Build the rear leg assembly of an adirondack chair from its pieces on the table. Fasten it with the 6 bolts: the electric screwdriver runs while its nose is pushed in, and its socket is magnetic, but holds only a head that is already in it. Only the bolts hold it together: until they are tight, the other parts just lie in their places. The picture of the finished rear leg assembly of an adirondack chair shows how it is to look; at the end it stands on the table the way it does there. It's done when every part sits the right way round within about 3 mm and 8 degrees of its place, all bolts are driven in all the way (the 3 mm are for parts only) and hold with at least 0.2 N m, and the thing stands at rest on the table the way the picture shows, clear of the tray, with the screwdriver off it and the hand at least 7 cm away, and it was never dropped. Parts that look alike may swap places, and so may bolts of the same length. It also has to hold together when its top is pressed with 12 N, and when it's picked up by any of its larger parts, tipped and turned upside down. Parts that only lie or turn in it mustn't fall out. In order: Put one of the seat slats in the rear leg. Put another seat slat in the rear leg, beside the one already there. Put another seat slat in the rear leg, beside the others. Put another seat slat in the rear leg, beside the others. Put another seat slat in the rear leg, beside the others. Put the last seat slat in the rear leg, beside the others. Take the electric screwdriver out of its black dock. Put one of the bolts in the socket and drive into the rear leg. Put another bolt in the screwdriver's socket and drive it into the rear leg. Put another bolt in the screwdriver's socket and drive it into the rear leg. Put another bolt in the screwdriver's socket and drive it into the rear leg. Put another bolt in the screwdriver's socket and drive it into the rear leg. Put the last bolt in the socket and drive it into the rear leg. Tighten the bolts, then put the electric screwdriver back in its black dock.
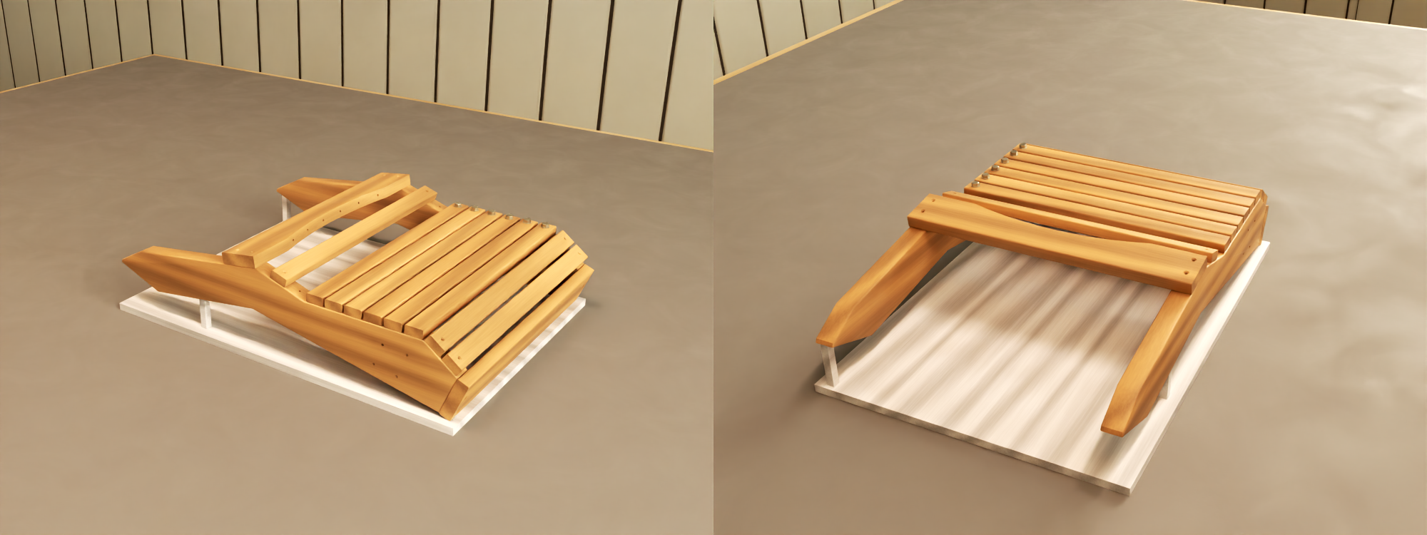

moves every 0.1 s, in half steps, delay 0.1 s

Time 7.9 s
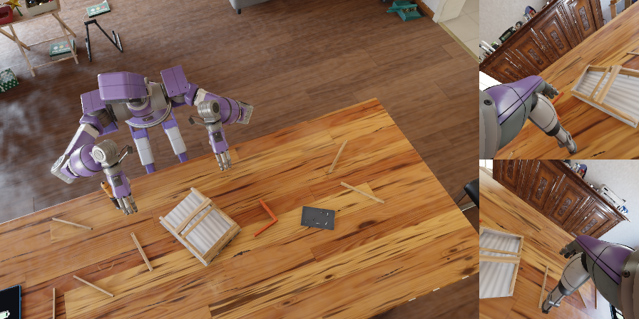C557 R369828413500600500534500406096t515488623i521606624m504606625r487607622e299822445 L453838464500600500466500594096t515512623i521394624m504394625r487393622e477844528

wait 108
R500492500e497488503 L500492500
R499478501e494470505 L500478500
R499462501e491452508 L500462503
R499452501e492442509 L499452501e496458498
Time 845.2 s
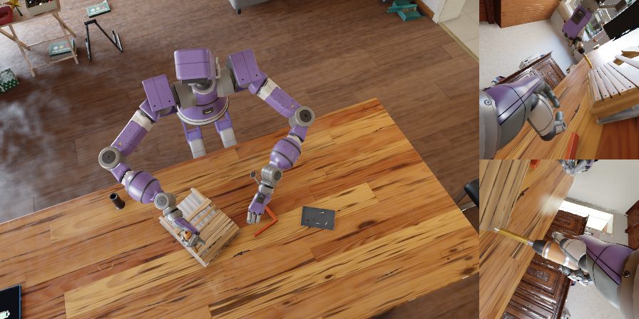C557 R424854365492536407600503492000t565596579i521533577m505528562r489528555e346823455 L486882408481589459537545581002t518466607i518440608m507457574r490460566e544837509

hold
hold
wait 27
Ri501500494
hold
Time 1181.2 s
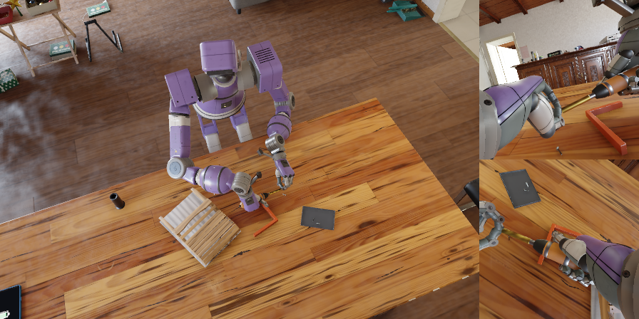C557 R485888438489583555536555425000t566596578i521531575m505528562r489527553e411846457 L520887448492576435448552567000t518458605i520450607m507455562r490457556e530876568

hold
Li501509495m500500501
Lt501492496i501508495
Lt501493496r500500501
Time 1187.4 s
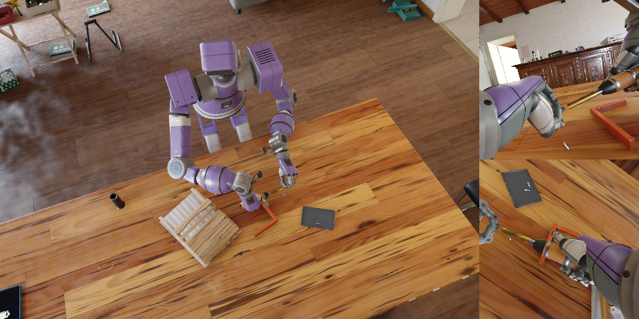C557 R485888438488583555536555425000t566596579i521532575m505528562r489527553e412846456 L525889450491575434447553567000t517458606i519449608m507455564r490457557e532874572

hold
hold
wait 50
R499490499497498500500
R497472497493492498500
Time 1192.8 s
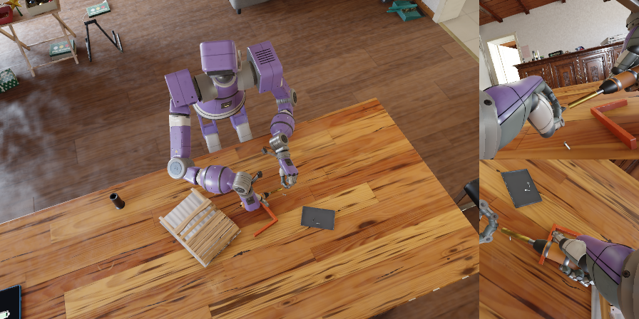C557 R485888438488583555536555425000t566596579i521532575m505528562r489527553e412846456 L525889450490574434447553567000t517458606i519449608m507455564r490457557e532874572

R493448493486484499500
R491426490480478499500
R489412488477474499500
R488406487477474499500
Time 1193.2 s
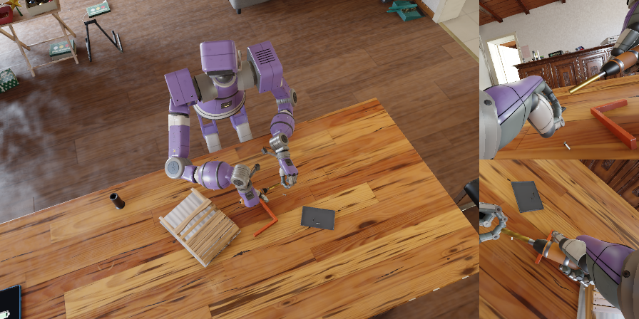C557 R484877436483588544546547424000t566596579i521532575m505528562r489527553e410842454 L525889450490574434447553567000t517458606i519449608m507455564r490457557e532874572

R488404487475472499500
R488406487475472499500
R488408487476472500500e482434476
R487416488477472499500e476430479
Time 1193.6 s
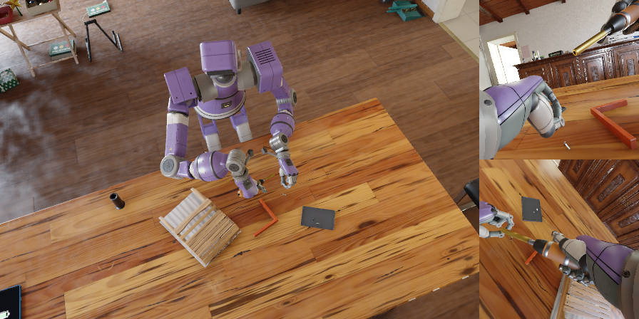C557 R481858433477594523561533428000t566596579i521531575m505528562r489527553e408833450 L525889450490574434447553567000t517458606i519449608m507455564r490457557e532874572

R487430488475472499500 L504500502
R485458489476472500500 L511504506
R487482488477472499500 L516506509
R487494488476472497500 L519506510500504497500
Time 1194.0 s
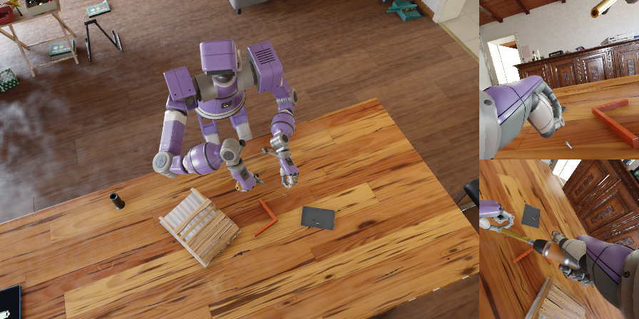C557 R478846430474597501575521437000t566596579i521531575m505528562r489527553e404823447 L526889451490574434447553567000t517458606i519449608m507455564r490457557e533874573

R487500488476474497500 L507502505502510493500
R485500489475472499500 L481496488505516488500
R485502489477472499500 L449488470508520485500e537496451
R484502488476472497500 L428482455509524484500
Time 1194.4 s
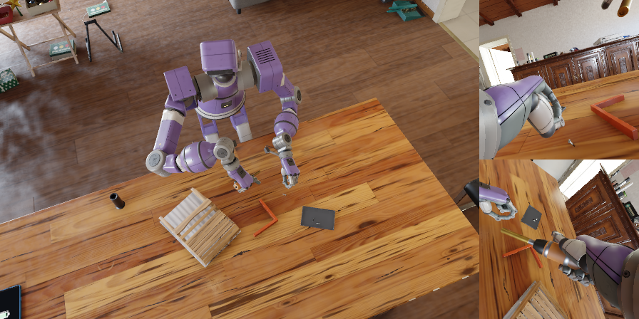C557 R475846426477595479586510450000t566596579i521531575m505528562r489527553e396823449 L525890450490576436456554572000t517458606i519449608m507455564r490457557e538872573

R484502488476472497500 L417480448508526482500
R484500488475472499500 L412478447508526482500
R484502488475474499500 L411478448508526482500
R484502488476474497500 L412476450508526482500m500500501e497496404
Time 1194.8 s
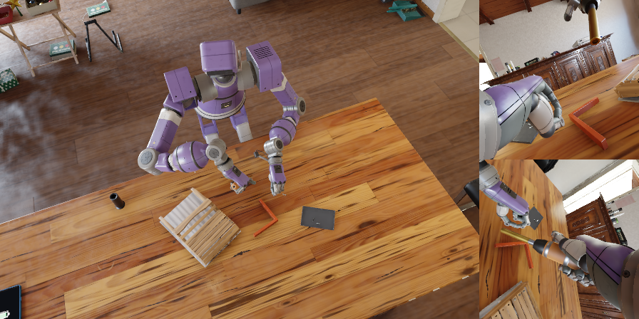C557 R472846423484590459595502467000t566596579i521531575m505528562r489527553e387824452 L508886440489582443477553581000t517458606i519449608m507455564r490457557e541873556

R484504488477472499500 L414478448508526482500
R484502488477472499500 L412476447508526482500
R484504488476472497500 L411476448509526484500
R482502486476472497500 L414478451508524485500e474476405
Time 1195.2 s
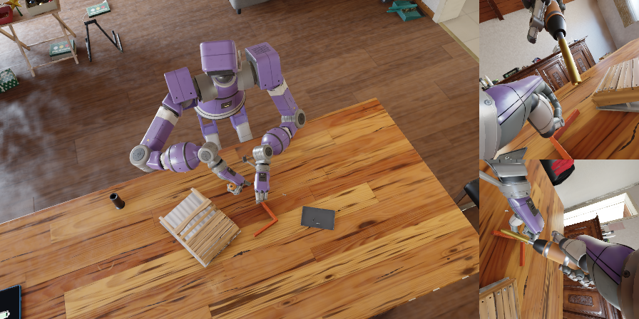C557 R470847420495581442599497486000t566596579i521531575m505528562r489527553e378825457 L490882429491586450499550586000t517458606i519449608m507455564r490457557e539872536

R482504486475472499500 L427484458506522486500
R482504486475472499500 L449492470505516490500
R482504486477472499500 L473504484503508495500
R482504486477472499500 L489514494500504497500
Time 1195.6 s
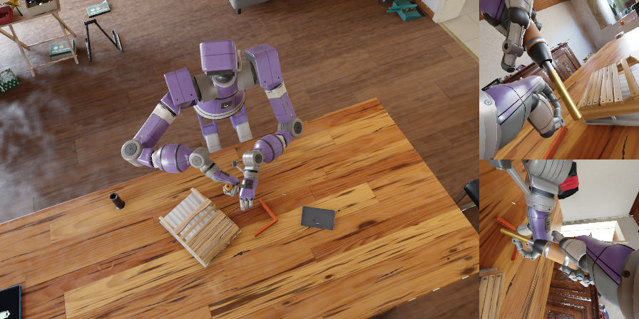C557 R466848416508569428600495507000t566596579i521531575m505528562r489527553e368824463 L477879422492589455514546588000t517458606i519449608m507455564r490457557e534867520

R482504486477472499500 L497516500
R484506485477472499500 L501512501
R483504483476472497500
R484504485476470497500 L500500500
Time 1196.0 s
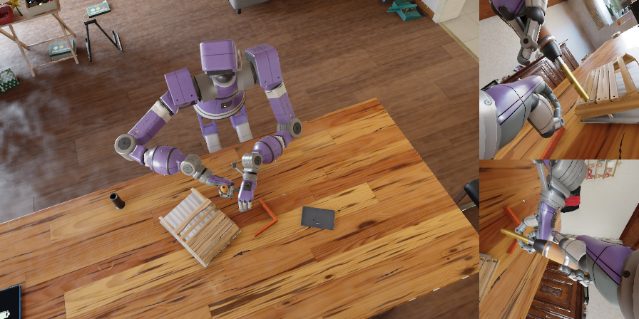C557 R464848413524556421596498527000t566596579i521531575m505528562r489527553e361821468 L476882421492589455516546588000t517458606i519449608m507455564r490457557e533867520

R482504486476472500500
R485504486479474500500
R488506487480478499500
R489506488486484499500
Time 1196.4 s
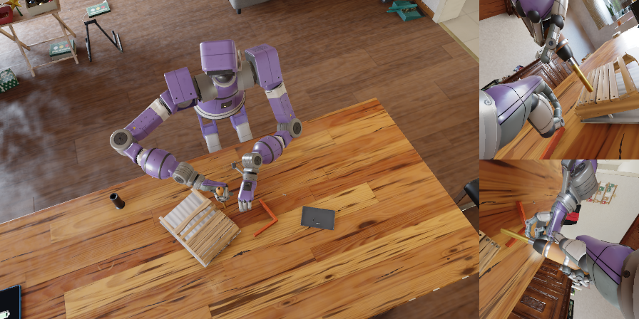C557 R461849409541540418588503547000t566596579i521531575m505528562r489527553e356815472 L476882421492589455516546588000t517458606i519449608m507455564r490457557e533867520

R492510494490490501500
R496514498496494501500
R499518499
R500514500
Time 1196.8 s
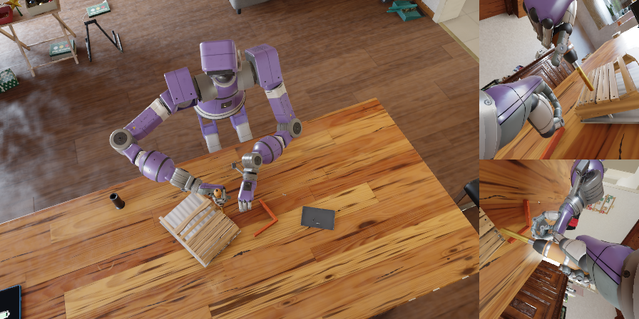C557 R460851408545537419586506550000t566596579i521531575m505528562r489527553e356816472 L476882421492589455516546588000t517458606i519449608m507455564r490457557e533867520

hold
hold
hold
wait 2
Re501514504
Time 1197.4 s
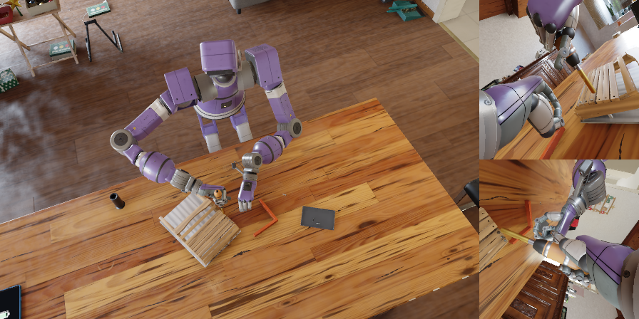C557 R460853408545537419586506550000t566596579i521531575m505528562r489527553e356817472 L476882421492589455516546588000t517458606i519449608m507455564r490457557e533867520

Re501528507
Re501536510
Re504536510
R500496500e505538512
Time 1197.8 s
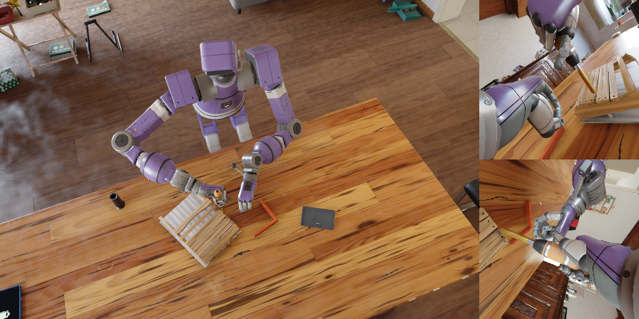C557 R460853408545537419586506551000t566596579i521531575m505528562r489527553e357822473 L476882421492589455516546588000t517458606i519449608m507455564r490457557e533868520

Re506544513
Re510548515
R500498500500500500500e515552516
Re519556518
